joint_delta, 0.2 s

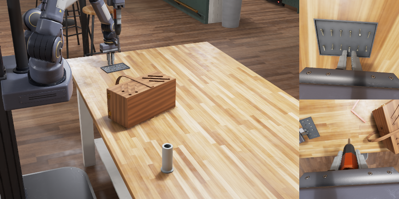R joints -60 46 -31 74 6 76 32, 442 81 1126, 0 0 -100, 0 -100 0, 32. L joints 7 60 -34 85 20 32 59, 479 407 788, 0 1 -100, -99 -15 -1, 11. Torso joints 580. Base. Camera -83 -1859 1673, 30 85 -44, 94 -34 -1

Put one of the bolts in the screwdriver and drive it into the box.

R500499500499500501500469 L503505503498501497499500 B500500500
